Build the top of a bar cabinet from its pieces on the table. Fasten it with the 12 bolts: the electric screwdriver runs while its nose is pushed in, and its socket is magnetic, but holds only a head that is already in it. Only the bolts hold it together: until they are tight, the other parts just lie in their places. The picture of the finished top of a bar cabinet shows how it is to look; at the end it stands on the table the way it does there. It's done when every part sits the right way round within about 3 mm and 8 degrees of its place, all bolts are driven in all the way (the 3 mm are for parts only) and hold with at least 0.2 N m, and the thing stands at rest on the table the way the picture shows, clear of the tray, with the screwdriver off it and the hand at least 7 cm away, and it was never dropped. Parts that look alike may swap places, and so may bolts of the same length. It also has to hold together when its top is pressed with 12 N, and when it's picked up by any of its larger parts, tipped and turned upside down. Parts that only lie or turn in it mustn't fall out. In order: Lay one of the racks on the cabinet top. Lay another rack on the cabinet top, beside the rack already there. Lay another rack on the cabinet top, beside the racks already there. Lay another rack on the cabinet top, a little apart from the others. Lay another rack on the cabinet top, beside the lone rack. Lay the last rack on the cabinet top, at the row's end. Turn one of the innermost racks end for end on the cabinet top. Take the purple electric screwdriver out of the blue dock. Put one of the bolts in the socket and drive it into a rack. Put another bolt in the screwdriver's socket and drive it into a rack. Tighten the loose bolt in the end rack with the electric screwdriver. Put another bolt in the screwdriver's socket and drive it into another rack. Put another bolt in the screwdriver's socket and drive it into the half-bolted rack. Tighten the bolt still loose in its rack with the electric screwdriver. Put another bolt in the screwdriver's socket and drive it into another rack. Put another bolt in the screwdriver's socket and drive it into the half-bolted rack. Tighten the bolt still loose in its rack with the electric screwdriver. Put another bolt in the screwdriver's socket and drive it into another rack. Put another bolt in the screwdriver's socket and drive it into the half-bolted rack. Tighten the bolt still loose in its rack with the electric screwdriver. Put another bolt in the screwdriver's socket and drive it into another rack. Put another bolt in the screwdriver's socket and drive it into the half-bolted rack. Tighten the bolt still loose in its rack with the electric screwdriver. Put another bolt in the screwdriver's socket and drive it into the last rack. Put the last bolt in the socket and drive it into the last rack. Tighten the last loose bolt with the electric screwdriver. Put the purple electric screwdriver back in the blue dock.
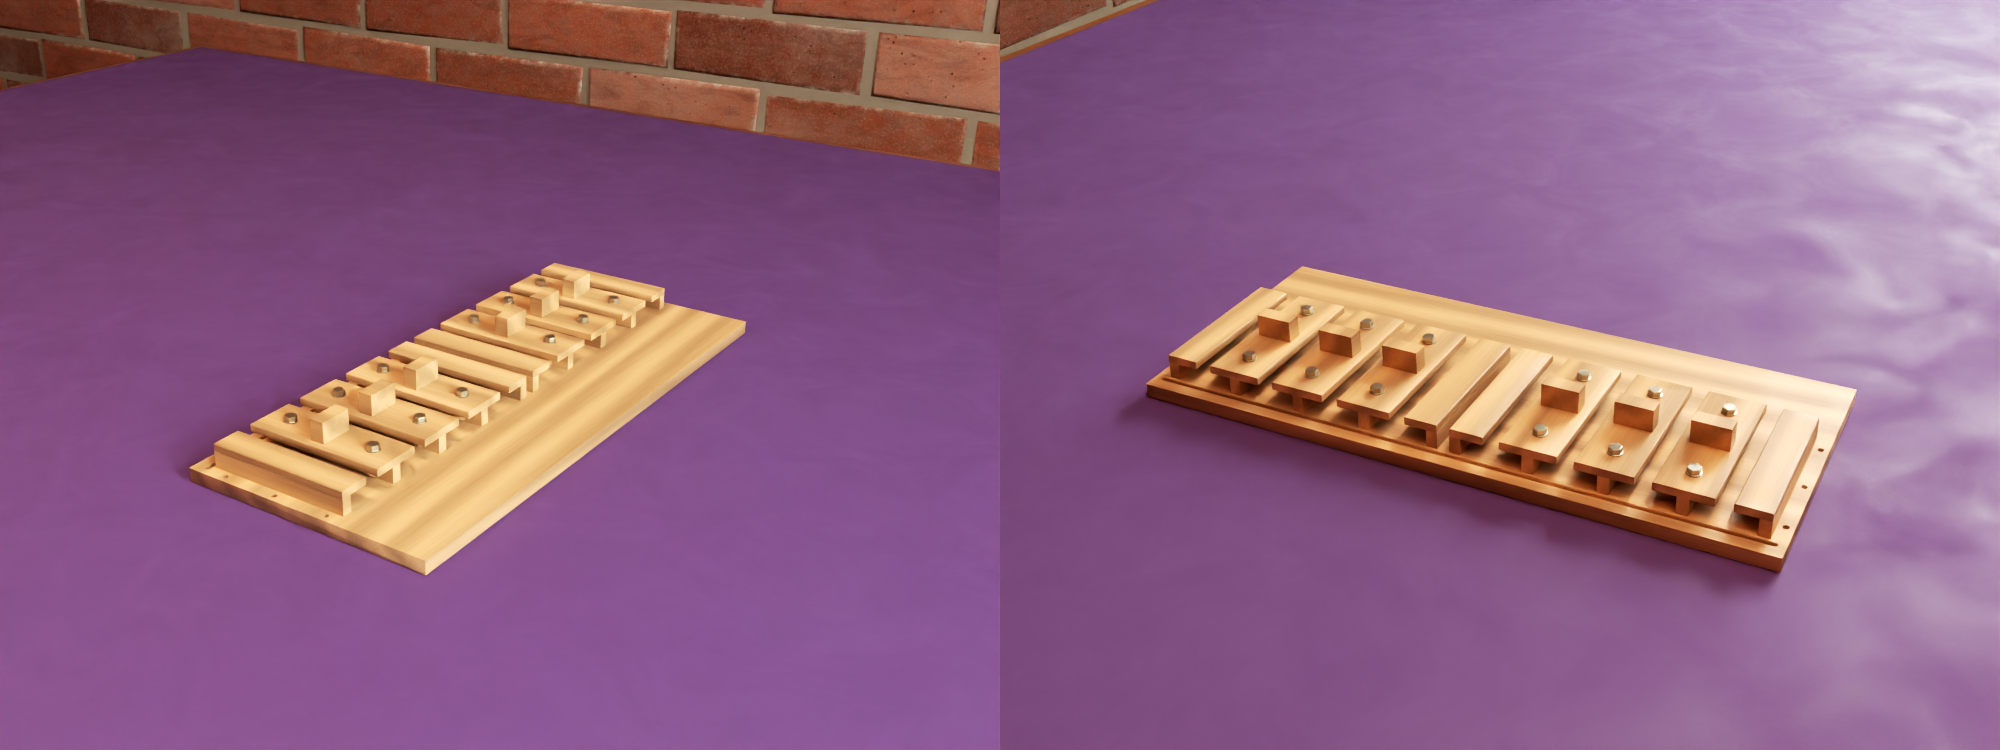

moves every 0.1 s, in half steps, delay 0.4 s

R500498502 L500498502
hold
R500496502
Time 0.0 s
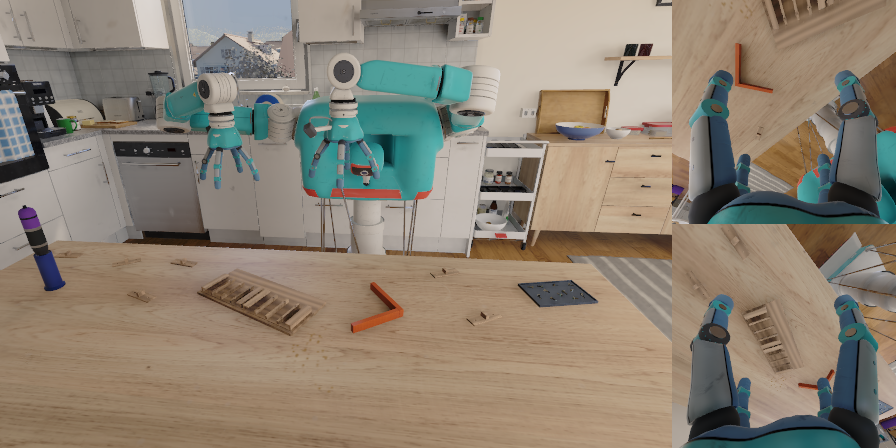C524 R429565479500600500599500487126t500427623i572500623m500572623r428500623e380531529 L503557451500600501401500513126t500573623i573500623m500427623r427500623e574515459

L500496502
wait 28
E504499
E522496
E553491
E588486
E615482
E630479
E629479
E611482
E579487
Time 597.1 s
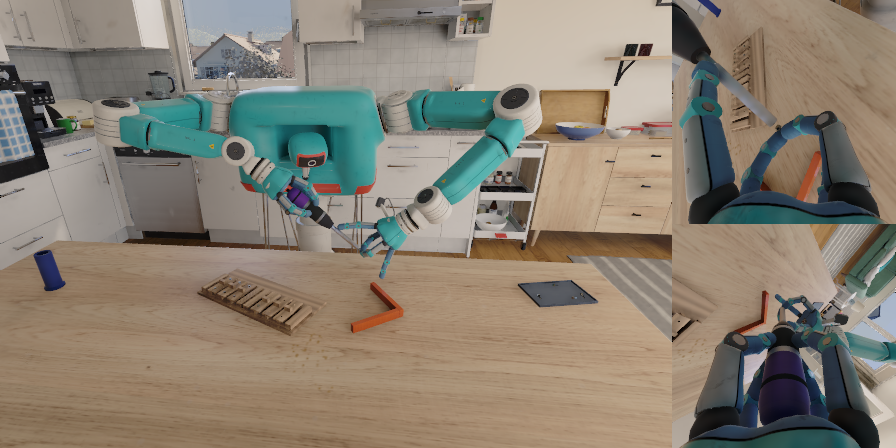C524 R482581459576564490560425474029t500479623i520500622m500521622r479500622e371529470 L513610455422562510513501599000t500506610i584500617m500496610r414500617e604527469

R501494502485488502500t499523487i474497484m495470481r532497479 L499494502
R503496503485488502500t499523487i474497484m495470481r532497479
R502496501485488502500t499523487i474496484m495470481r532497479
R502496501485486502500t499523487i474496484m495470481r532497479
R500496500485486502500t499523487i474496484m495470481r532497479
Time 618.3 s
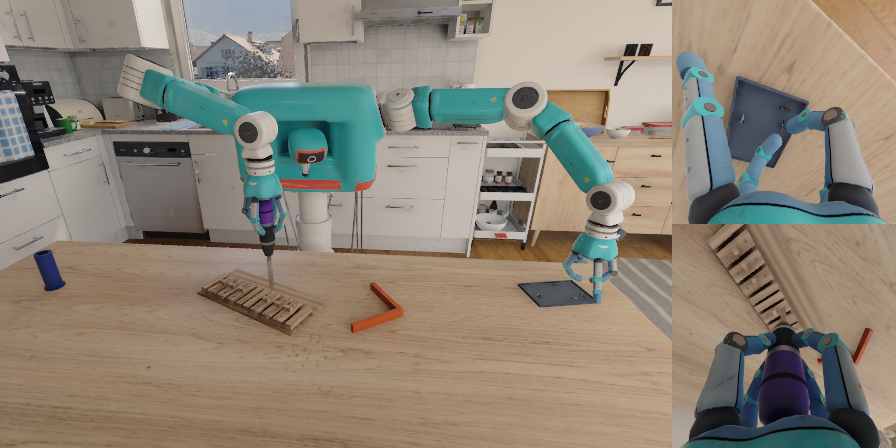C524 R458583438500600500595500469029t500479623i520500622m500521622r480500622e395507465 L648623438500600500594500467013t500513611i593500612m500487611r408500612e616526487

Rt499523487i474496484m495470481r532496479
Rt499523487i474496484m495470481r532496479
Rt499523487i474496484m495470481r532496479
Rt499523487i474496484m495470481r532496479
Rt499523487i474496484m495470481r532496479
Rt499523487i474496484m495470481r532496479
Rt499523487i474496484m495470480r532496479
Rt499523487i474496484m495470480r532497479
R501496502t499523487i474496484m495470481r532497479
R501500502t499523487i474496484m495470481r532496479
R502504501t499523487i474496484m495470481r532496479
R500504500t499523487i474496484m495470481r532497479
R500504500t499523487i474496484m495470481r532497479
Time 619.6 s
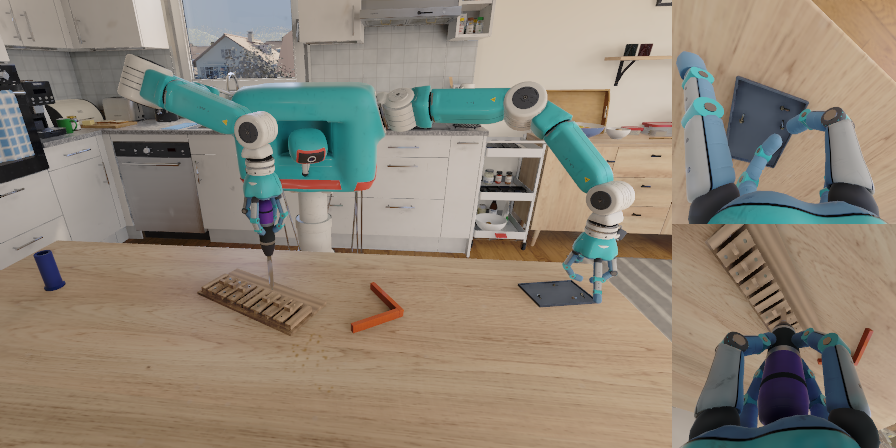C524 R458583438500600500595500469029t500479623i520500622m500521622r480500622e395507465 L648623438500600499594500467013t500513611i593500612m500487611r408500612e616526487

R501506502t499523487i474496484m495470481r532497479
R501506502t499523487i474496484m495470481r532497479
R502504501t499523487i474496484m495470481r532497479
R500502500t499523487i474496484m495470481r532497479
R499500502t499523487i474496484m495470481r532497479
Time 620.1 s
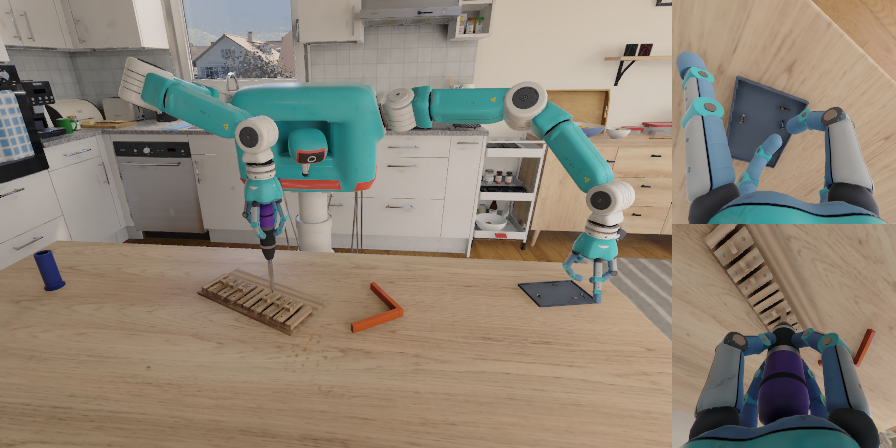C524 R459586438500600500595500469029t500479623i520500622m500521622r480500622e396508464 L648623438500600499594500467013t500513611i593500612m500487611r408500612e616526487

R499498502t499523487i474496484m495470481r531497479
R499496502t499523487i474496484m495470481r532497479
Rt499523487i474496484m495470481r532497479
Rt499523487i474496484m495470481r531496480
Rt499523487i474496484m495470481r531496480
Rt499523487i474496484m495470481r531497480
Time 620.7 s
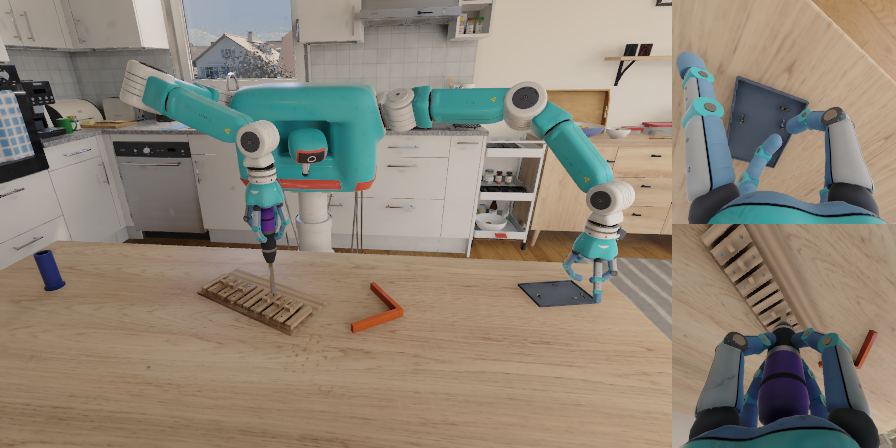C524 R459588438500600500595500469029t500479623i520500622m500521622r480500622e396510464 L648623438500600499594500467013t500513611i593500612m500487611r408500612e616526487

Rt499523487i474496484m495470481r531497479
Rt499523487i474496484m495470481r531497479
Ri474496485m495470481r531497480
Rt499523487i474496484m495470481r531497480
Rt499523487i474496484m495470481r531497480
Rt499523487i474496484m495470481r531497480
Rt499523487i474496484m495470481r531497480
Rt499523487i474496484m495470481r531497480
Rt499523487i474496484m495470481r531497480
Rt499523487i474496484m495470481r531497480
Rt499523487i474496484m495470481r531497480
Rt499523487i474496484m495470481r531497480
R499494502t499523487i474496484m495470481r531497480
R499490502t499523487i474496484m495470481r531497480
Rt499523487i474496484m495470481r531497480
Ri474496485m495470481r531497480
R499494502t499523487i474496484m495470481r531497480
R499496502i474496485m495470481r531497480
R499498502i474496485m495470481r531497480
R499498502i474496485m495470481r531497480
R501498502t499523487i474496484m495470481r531497480
R501500502t499523487i474496484m495470481r531497480
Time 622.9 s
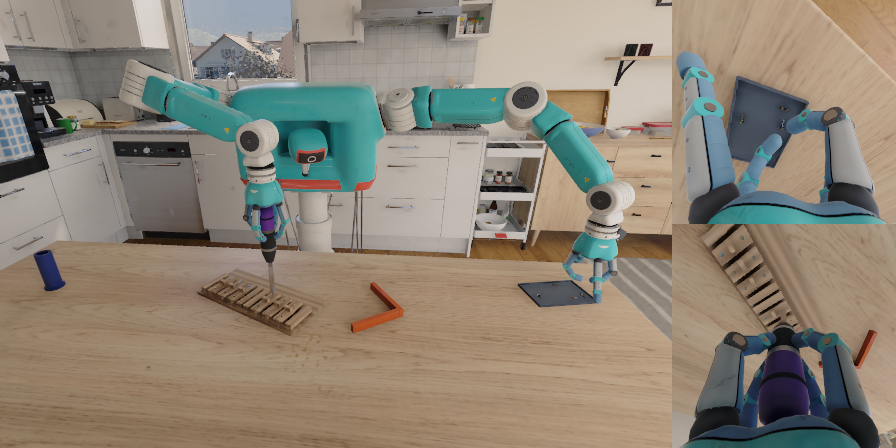C524 R459587438500600500595500469029t500479623i520500622m500521622r480500622e396510464 L648623438500600499594500467013t500513611i593500612m500487611r408500612e616526487

R499496502t499523487i474496484m495470481r531497480
Rt499523487i474496484m495470481r531497480
Rt499523487i474496484m495470481r531497480
Rt499523487i474496484m495470481r531497480
Rt499523487i474496484m495470481r531497480
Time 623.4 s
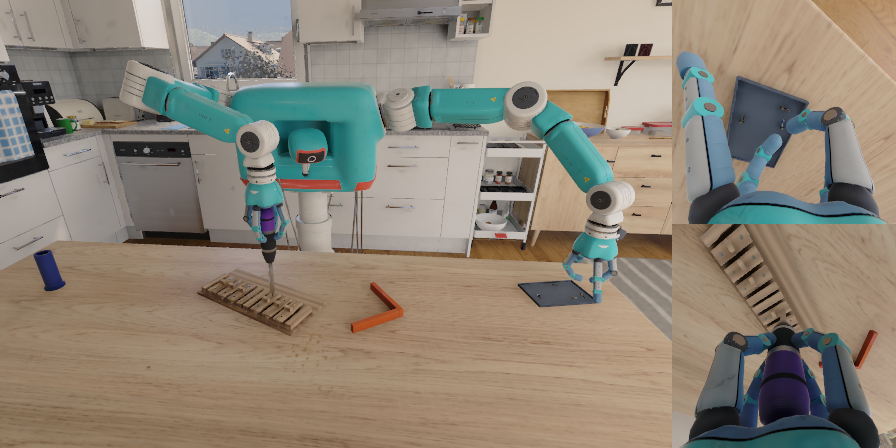C524 R459588438500600500595500469029t500479623i520500622m500521622r480500622e396510464 L648623438500600499594500467013t500513611i593500612m500487611r408500612e616526487

Rt499523487i474496484m495470481r531497480
Rt499523487i474496484m495470481r531497480
Rt499523487i474496484m495470481r531497480
Rt499523487i474496484m495470481r531497480
Rt499523487i474496484m495470481r531497480
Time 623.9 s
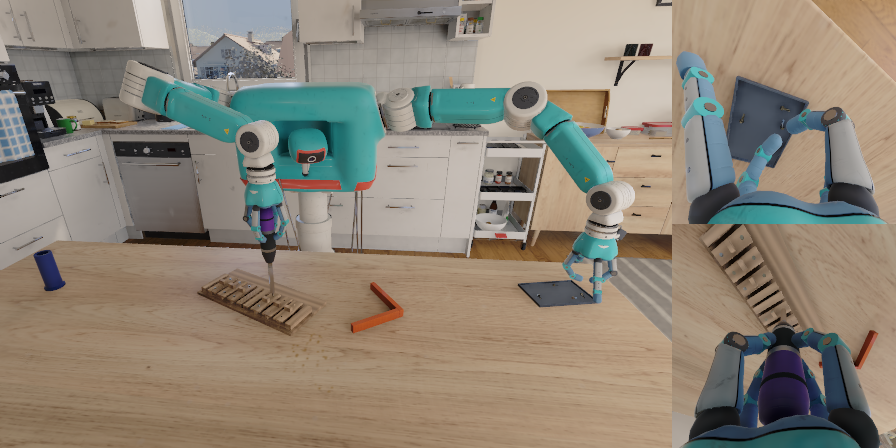C524 R459588438500600500595500469029t500479623i520500622m500521622r480500622e396510464 L648623438500600499594500467013t500513611i593500612m500487611r408500612e616526487

Rt499523487i474496484m495470481r531497480
Rt499523487i474496484m495470481r531497480
Rt499523487i474496484m495470481r531497480
Rt499523487i474496484m495470481r531497480
Rt499523487i474496484m495470481r531497480
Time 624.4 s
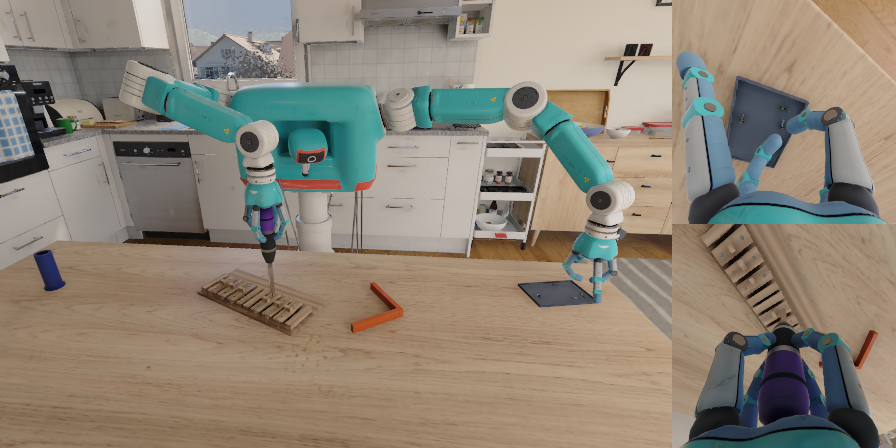C524 R459588438500600500595500469029t500479623i520500622m500521622r480500622e396510464 L648623438500600499594500467013t500513611i593500612m500487611r408500612e616526487

Rt499523487i474496484m495470481r531497480
Rt499523487i474496484m495470481r531497480
Rt499523487i474496484m495470481r531497480
Rt499523487i474496484m495470481r531497480
Rt499523487i474496484m495470481r531497480
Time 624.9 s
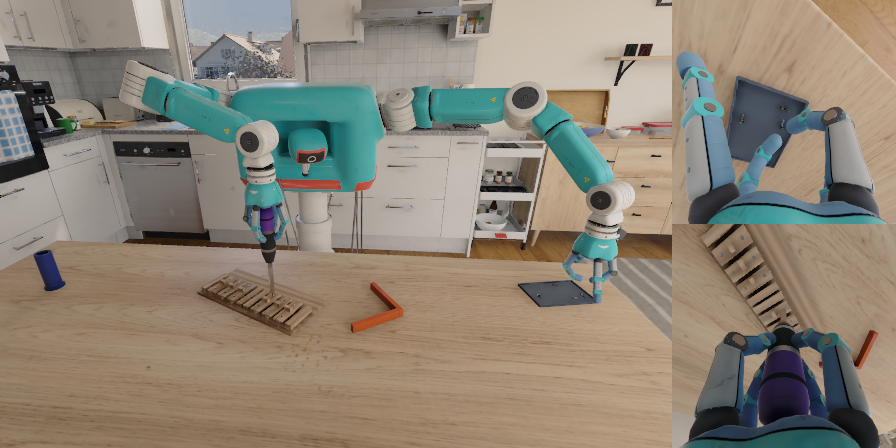C524 R459588438500600500595500469029t500479623i520500622m500521622r480500622e396510464 L648623438500600499594500467013t500513611i593500612m500487611r408500612e616526487

R501494502t499523487i474496484m495470481r531497480
R501492502t499523487i474496484m495470481r531497480
R501490502t499523487i474496484m495470481r531497480
R499488502t499523487i474496484m495470481r531497480
Rt499523487i474496484m495470481r531497480
R499494502t499523487i474496484m495470481r531497480
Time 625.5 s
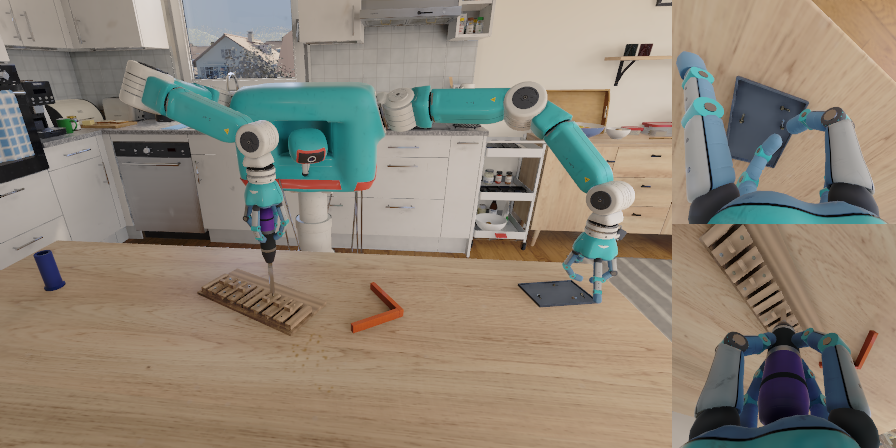C524 R459588438500600500595500469029t500479623i520500622m500521622r480500622e396510464 L648623438500600499594500467013t500513611i593500612m500487611r408500612e616526487

Rt499523487i474496484m495470481r531497480
R502498501t499523487i474496484m495470481r531497480
R502500501t499523487i474496484m495470481r531497480
R499500502t499523487i474496484m495470481r531497480
R499500502t499523487i474496484m495470480r531497480
R499496502t499523487i474496484m495470481r531497480
